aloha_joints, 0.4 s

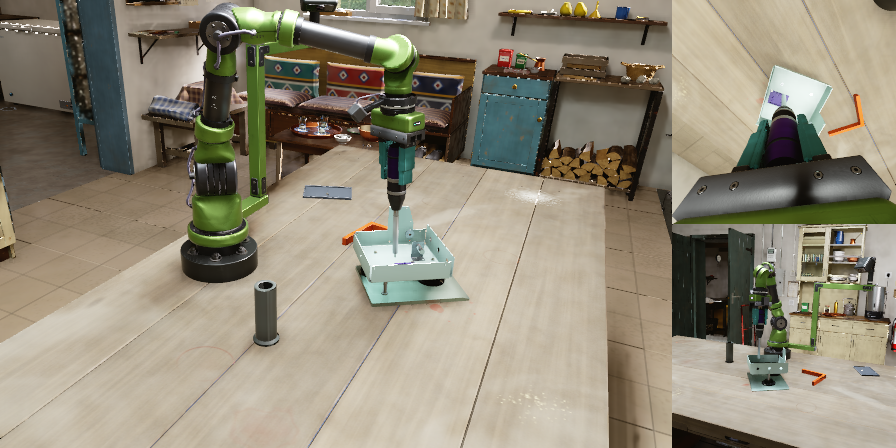R joints 50 14 67 96 -38 90 -72, 380 56 1026, 6 3 -100, -90 44 -4, 37. Camera 668 -895 1361, -36 84 -41, 91 41 4
[0.866, 0.236, 1.165, 1.667, -0.668, 1.579, -1.249, 0.40]

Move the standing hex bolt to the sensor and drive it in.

[0.795, 0.185, 1.069, 1.681, -0.585, 1.532, -0.739, 0.29]
